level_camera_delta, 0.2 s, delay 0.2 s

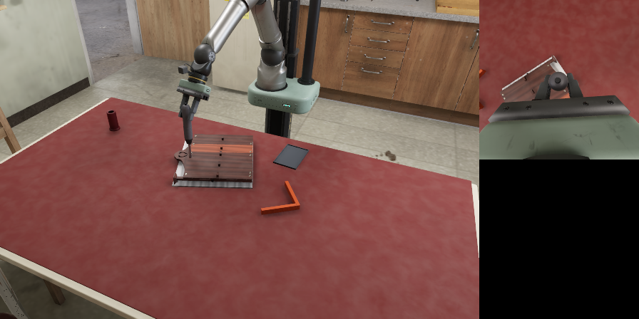R -190 639 1160, -30 81 -50, -86 0 52, 31. Base. Camera 1616, 0 58 81, 100 0 0

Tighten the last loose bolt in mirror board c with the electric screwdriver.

R500493500500493500469 B500500500
